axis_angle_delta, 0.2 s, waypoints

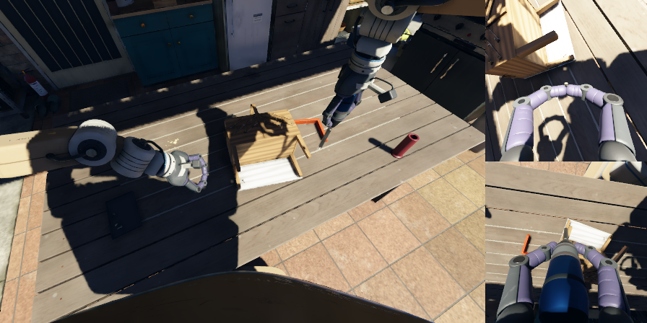R 486 -244 310, 0 1 -100, -50 87 0, 22, tips 0 -21 145, 0 18 146. L 413 112 150, 30 -51 -81, -94 -2 -34, 0, tips 0 7 130, 0 -6 131. Base. Head 0 55. Camera 90 1 687, 57 0 -82, 0 -100 0

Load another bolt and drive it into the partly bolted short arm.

right position: 0.0 0.0 0.1; gripper: 0.8; thumb: 0.0 2.2 -1.0; index: 0.0 -2.9 -1.4
left position: 0.4 -4.6 1.2; rotation: -0.84 0.07 0.54 8.3; thumb: 0.0 -0.3 -0.2; index: 0.0 0.5 -0.3
base: 0.0 0.0 0.0
